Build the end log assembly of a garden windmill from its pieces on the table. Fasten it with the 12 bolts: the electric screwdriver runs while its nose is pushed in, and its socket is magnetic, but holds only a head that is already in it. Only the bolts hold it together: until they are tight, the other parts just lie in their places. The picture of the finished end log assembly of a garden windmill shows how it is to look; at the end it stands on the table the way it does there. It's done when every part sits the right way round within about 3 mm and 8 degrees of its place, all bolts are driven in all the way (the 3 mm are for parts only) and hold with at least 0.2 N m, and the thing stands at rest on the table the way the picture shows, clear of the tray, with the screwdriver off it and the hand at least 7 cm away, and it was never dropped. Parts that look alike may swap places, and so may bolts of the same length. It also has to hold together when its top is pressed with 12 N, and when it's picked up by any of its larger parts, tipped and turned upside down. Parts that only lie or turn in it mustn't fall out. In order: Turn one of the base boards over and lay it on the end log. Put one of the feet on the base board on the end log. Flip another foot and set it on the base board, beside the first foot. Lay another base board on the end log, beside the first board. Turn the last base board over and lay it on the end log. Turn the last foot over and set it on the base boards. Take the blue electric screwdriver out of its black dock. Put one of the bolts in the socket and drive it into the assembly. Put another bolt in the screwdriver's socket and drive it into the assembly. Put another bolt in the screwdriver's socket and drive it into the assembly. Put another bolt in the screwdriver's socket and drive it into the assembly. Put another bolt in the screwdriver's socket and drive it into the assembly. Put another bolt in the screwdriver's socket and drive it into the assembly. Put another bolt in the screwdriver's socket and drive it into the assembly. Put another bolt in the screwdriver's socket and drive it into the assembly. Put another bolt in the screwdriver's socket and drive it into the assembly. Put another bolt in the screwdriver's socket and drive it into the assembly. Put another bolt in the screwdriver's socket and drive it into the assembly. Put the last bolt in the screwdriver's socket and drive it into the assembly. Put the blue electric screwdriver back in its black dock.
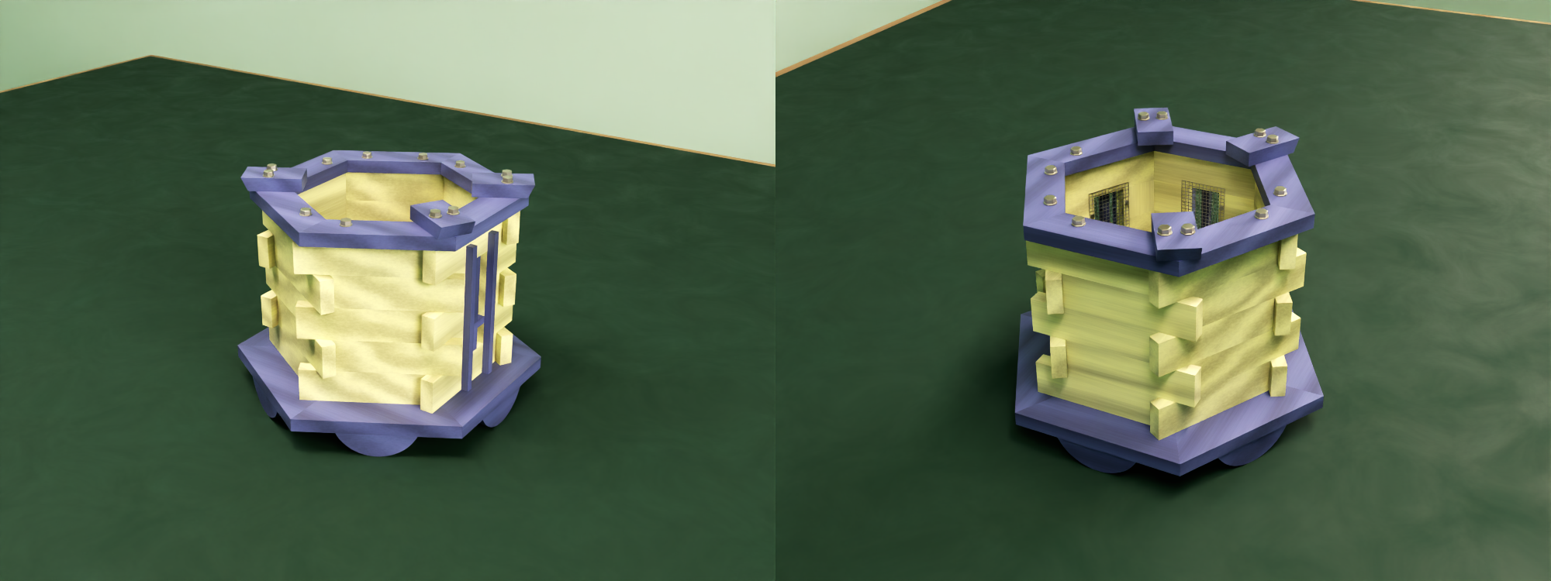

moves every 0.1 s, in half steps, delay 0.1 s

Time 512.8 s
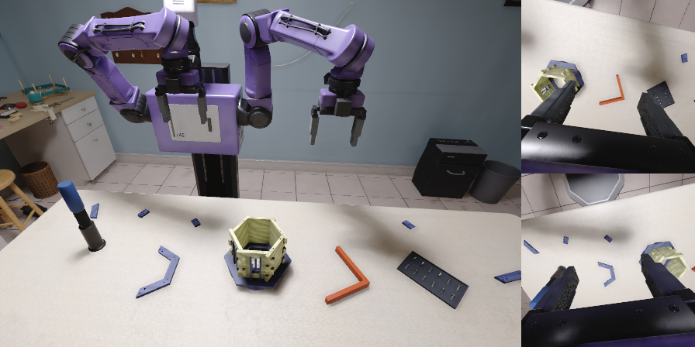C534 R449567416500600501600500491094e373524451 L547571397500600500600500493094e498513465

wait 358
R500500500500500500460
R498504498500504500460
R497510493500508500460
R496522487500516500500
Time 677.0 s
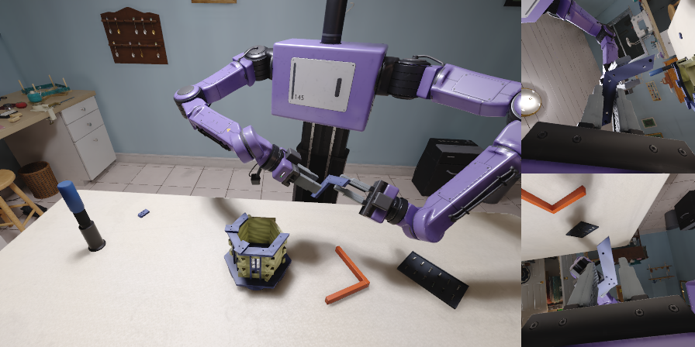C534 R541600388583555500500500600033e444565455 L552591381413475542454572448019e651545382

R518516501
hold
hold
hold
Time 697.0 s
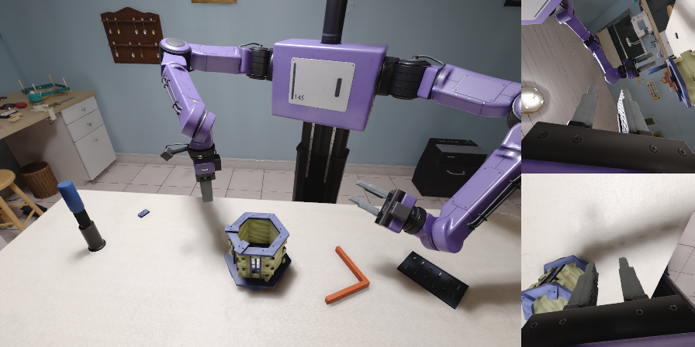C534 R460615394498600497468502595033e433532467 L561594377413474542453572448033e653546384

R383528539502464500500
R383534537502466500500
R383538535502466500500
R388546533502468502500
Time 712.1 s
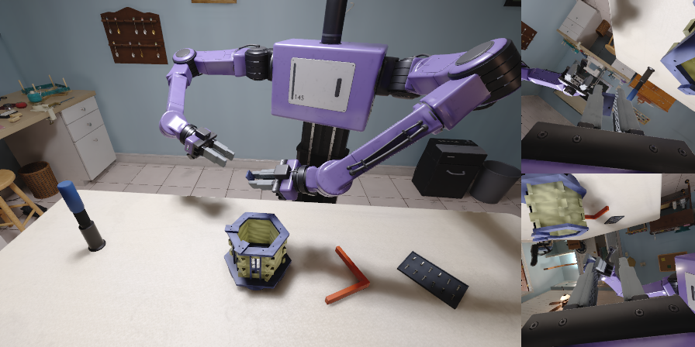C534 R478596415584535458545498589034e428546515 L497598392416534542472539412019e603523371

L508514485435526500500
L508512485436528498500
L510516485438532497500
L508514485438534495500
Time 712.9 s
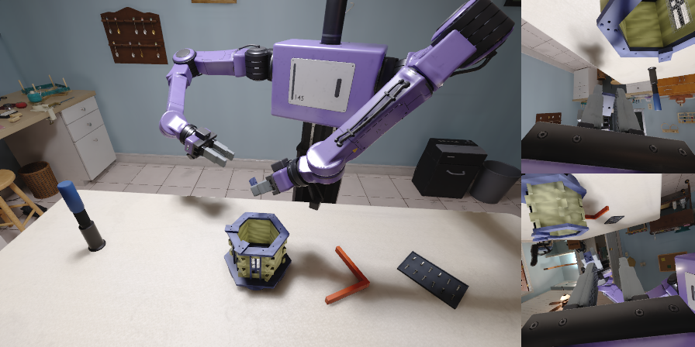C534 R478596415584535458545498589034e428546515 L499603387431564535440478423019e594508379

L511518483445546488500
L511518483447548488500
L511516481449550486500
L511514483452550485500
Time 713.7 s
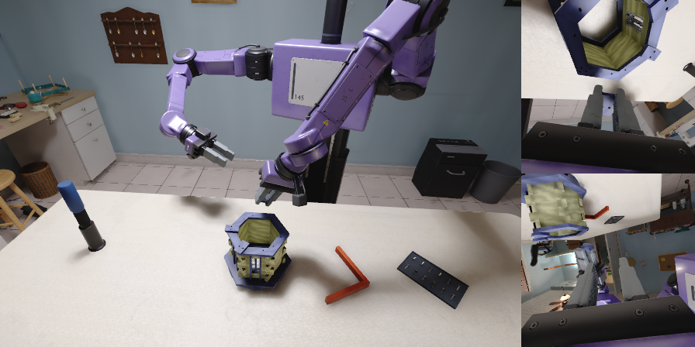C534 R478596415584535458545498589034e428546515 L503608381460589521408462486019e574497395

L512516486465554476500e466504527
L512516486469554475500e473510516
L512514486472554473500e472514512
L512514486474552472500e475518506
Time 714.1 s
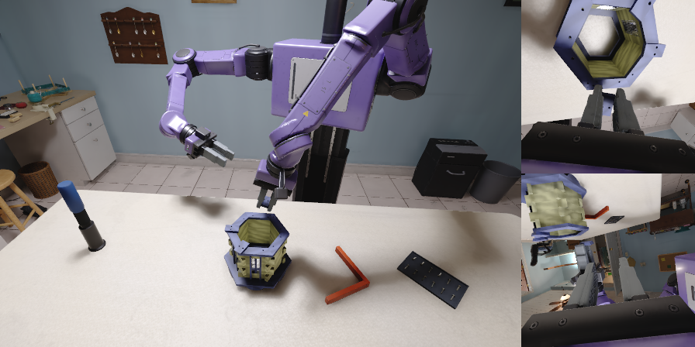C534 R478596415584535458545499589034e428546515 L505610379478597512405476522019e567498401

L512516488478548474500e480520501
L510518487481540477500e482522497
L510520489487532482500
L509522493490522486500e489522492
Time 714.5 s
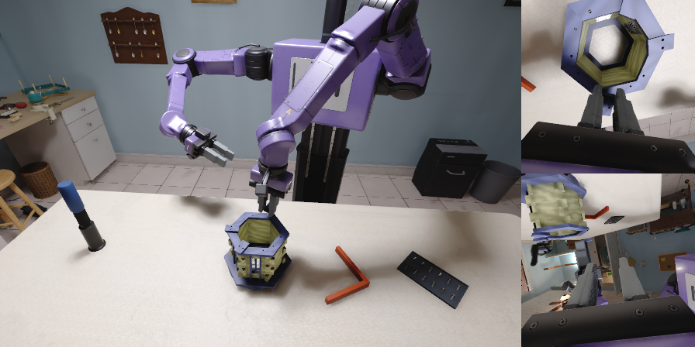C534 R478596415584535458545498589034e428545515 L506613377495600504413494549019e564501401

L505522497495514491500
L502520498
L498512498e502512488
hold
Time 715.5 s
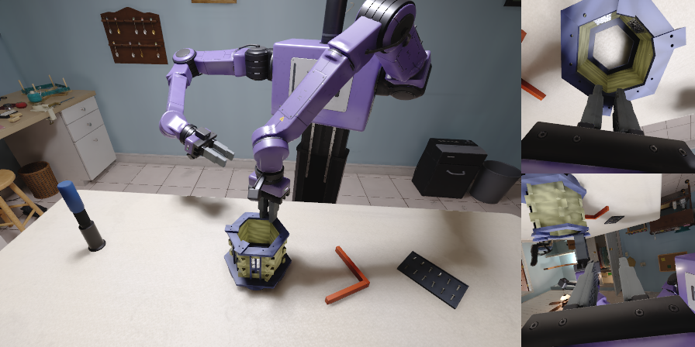C534 R478596415584535458545498589034e428546515 L507617376500600501417500556019e562505399

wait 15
L500504500
L500506502e505506491
L502510502
L502510502500500502500
L502510502e506506489
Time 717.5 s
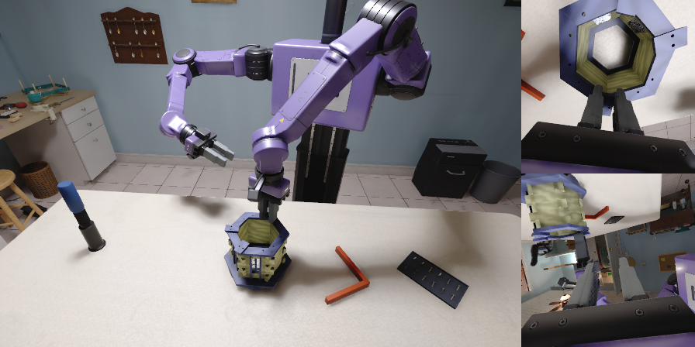C534 R478596415584535458545498589034e428546515 L507618376500600501417500556019e563506398

L502508502
L500506500
hold
hold
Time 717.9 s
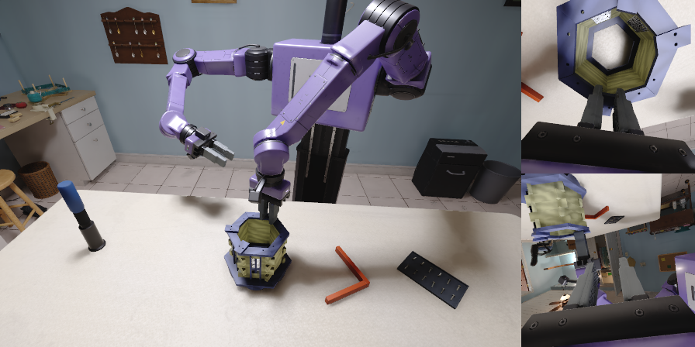C534 R478596415584535458545498589034e428546515 L507619376500600501417499556019e563507396

hold
hold
hold
L500504500
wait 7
L500502500500500500515
L500502500500500500510
hold
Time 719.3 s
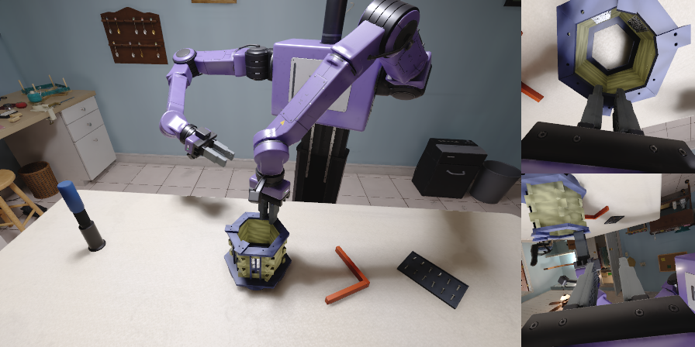C534 R478596415584535458545499589034e428546515 L507619376500600501417499556021e563507396

hold
L500500500
hold
hold
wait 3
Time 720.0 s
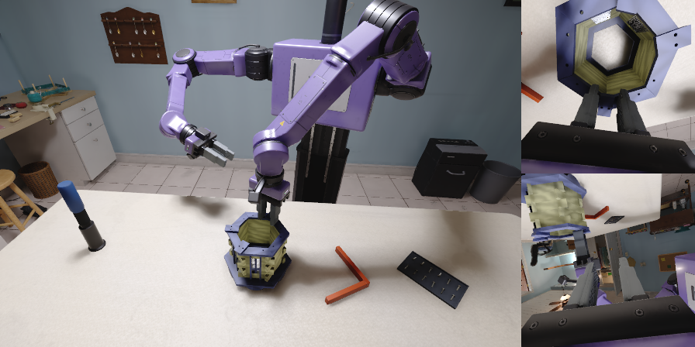C534 R478596415584535458545498589034e428546515 L507620376500600501417499556029e563507396

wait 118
L502494502
L502488502
L502474502
L502460500
L500444500
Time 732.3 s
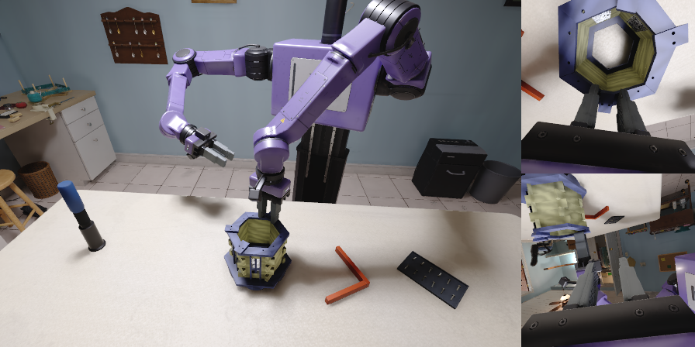C534 R478596415584535458545498589034e428546515 L507617377500600501417499556029e564506397

L500436500
L502434500
L502440500
L502452502
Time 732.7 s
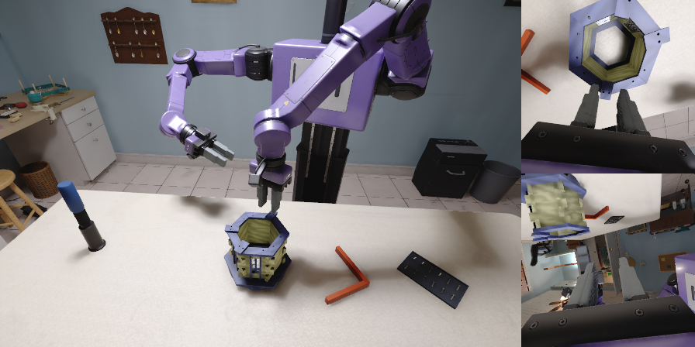C534 R478596415584535458545498589034e428546515 L507607377499600501417499556029e567500398

L502468500
L500482500
hold
hold
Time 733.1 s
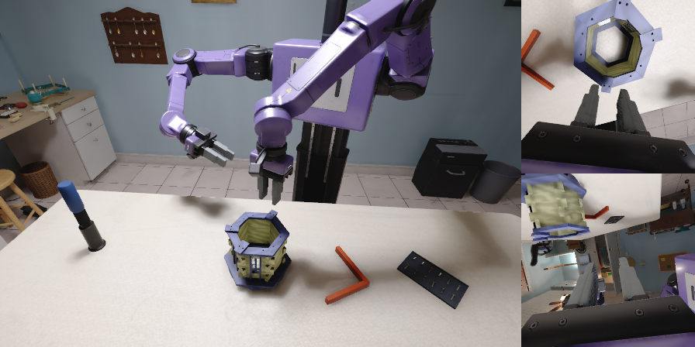C534 R478596415584535458545498589034e428546515 L507602377500600501417499556029e570497399

hold
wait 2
L502500500 B501500503
R505500493500498500500 L509500495500498500500 B505500514
R517500480500494500500 L524500487500494500500 B512500531
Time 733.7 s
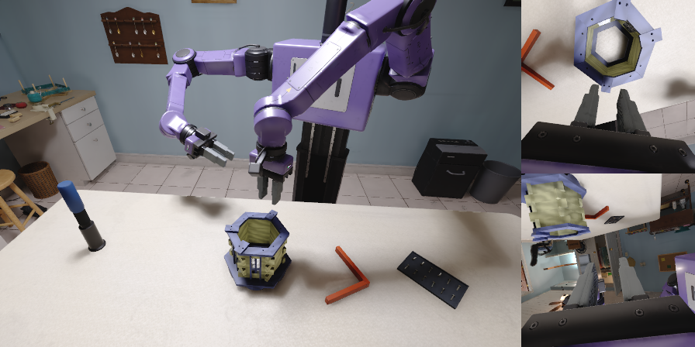C534 R478596415584535459545499589034e428546515 L508602377500600501417499556029e570497399

R532500462500488500500 L546500475502488500500 B519501550
R544502448500484500500 L564504467502484500500 B523501563
R548502449500482500500 L568504468502482500500 B526502569
R542500466500486500500 L555502482500486500500 B526502568
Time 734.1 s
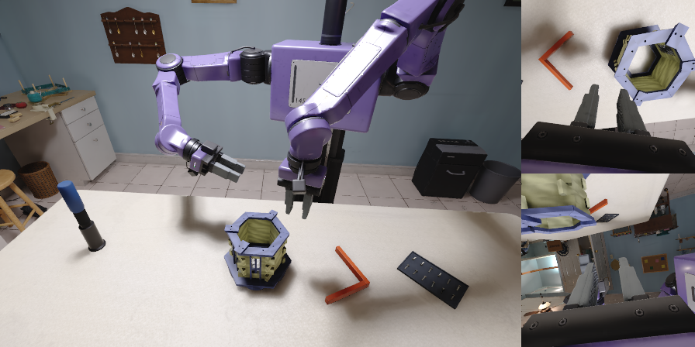C534 R491597392591535477525499597034e423546486 L528602361500600501407499537029e581495394

L533496495 B524501563
R502498502500500500500 L503496505500500500500 B518501550
R479498517500506500500 L474496510500506500500e481504503 B512501533
R460498526500512500500 L448498510500512500500 B506500515
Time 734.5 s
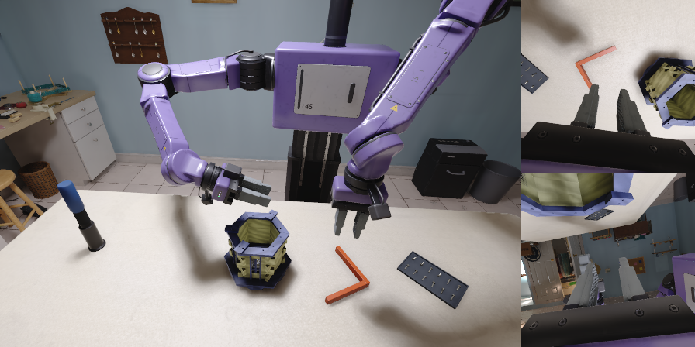C534 R508597371594535496505498600034e422547446 L550602348499600501402499518029e597493391

R446498534500516500500 L432498510498516498500
R444498534498518500500 L431498512498516498500
R458500526 L448498508500512500500
R478500515500508500500 L471500506500508500500
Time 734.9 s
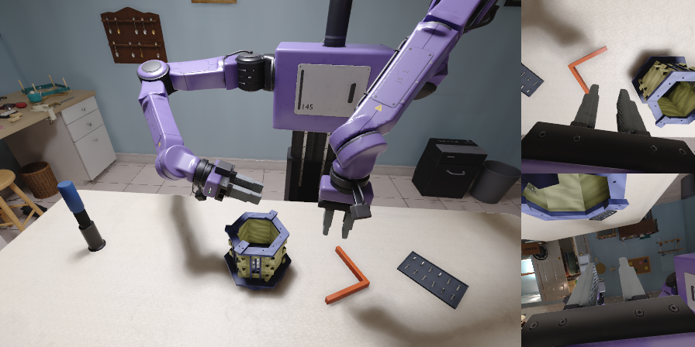C534 R501596375593535489512499599034e421546451 L541601349500600501403500525029e593496390

hold
R500500500 L496502499
L498500500
hold
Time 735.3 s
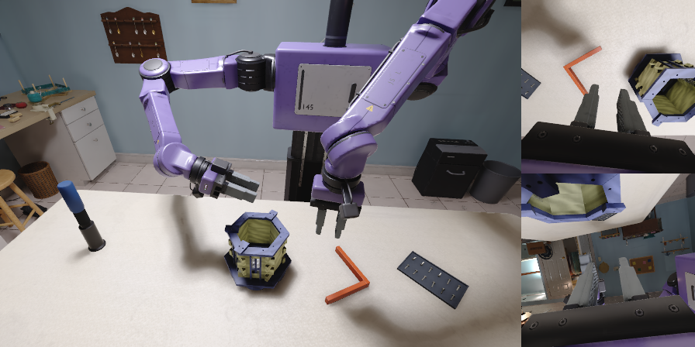C534 R500596376593535487515498599034e420545455 L539602349500600501404500527029e591497390

hold
R500500500
hold
hold
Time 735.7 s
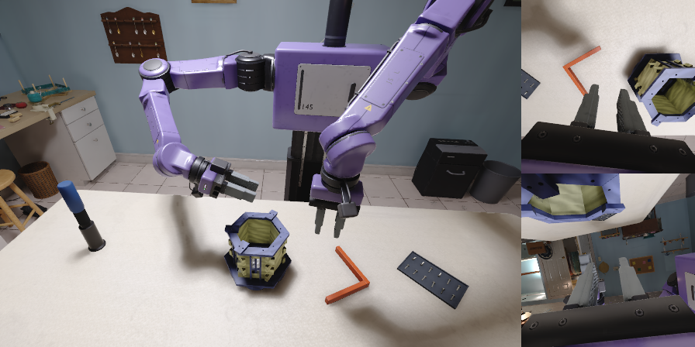C534 R499596376593535487515498599034e420545455 L539602349500600501404500527029e591497390

hold
hold
hold
hold
hold
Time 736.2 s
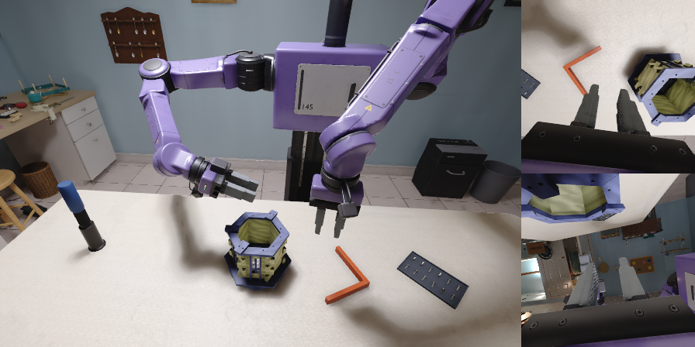C534 R499596376593535487515498599034e420545455 L539602349500600501404500527029e591497390

hold
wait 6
R500500500500500500528
R490498498500500502500
R476496498501500506500
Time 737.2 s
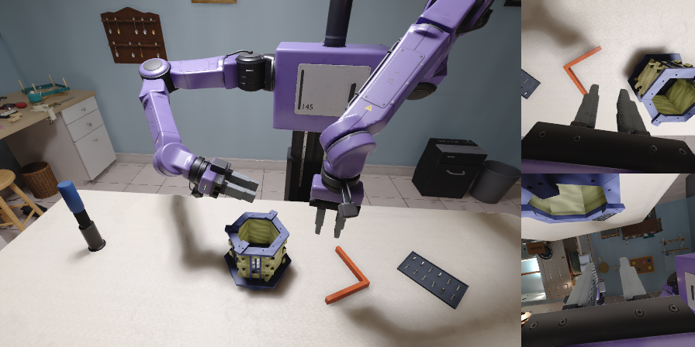C534 R499596376593535487515498599051e420545455 L539602349500600501404500527029e591497390

R449490492500500510500
R421486486502500516500
R396484482503500523500
R383484482504500527500
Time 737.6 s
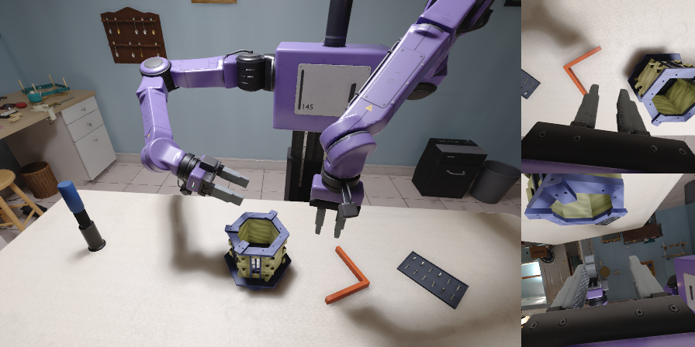C534 R490595375590541487515499599062e420545457 L539602349500600501404500527029e591497390

R375484485504498529500
R371484486503498531500
R366482488503498533500
R364480489503498535500
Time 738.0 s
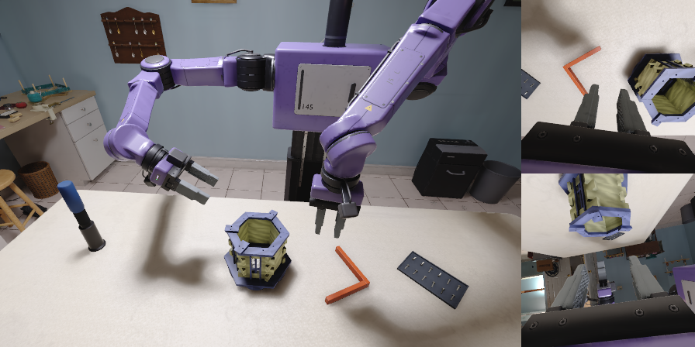C534 R470592372583555488514500599062e420543460 L539602349500600501404500527029e591497390

R360482489503498535500
R358486489505498535500
R356490490505498535500
R355492494504498537500
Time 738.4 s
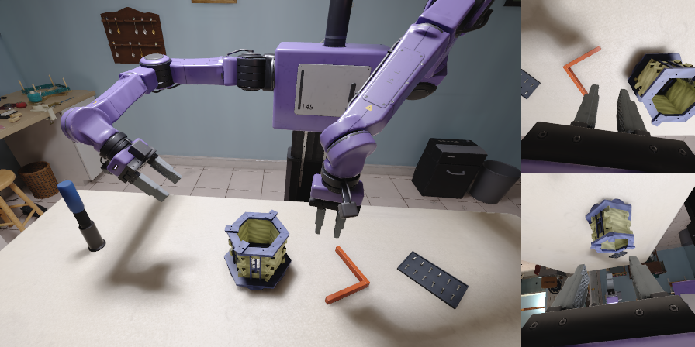C534 R446590370570570490514501599062e420542458 L539602349500600501404500527029e591497390

R359494499504498539500
R360492503504498541500
R361492509506498543500
R360492513506498543500
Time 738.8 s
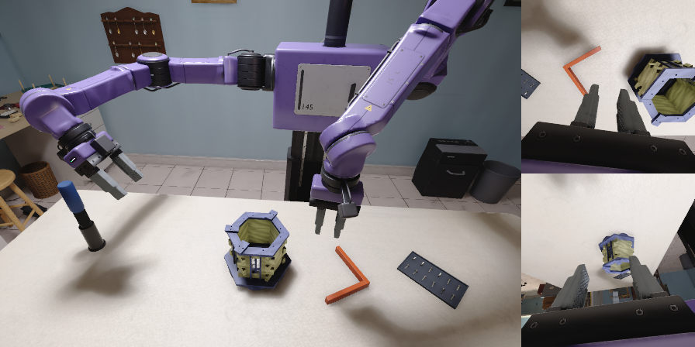C534 R423589370554584492512502599062e420540453 L539602349500600501404500527029e591497390

R360492517507496546500
R361494521507496548500
R364496528507496550500
R367500534507498550500
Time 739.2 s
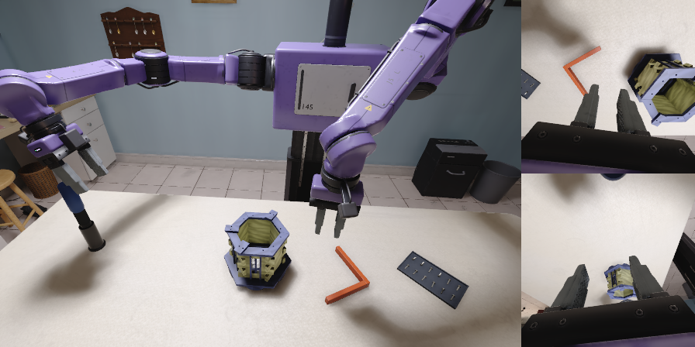C534 R400588373532595496511501599062e421537449 L539602349500600501404500527029e591497390

R379504538505498545500
R393508536506496541500
R421508530505496533500
R446508522504498525500
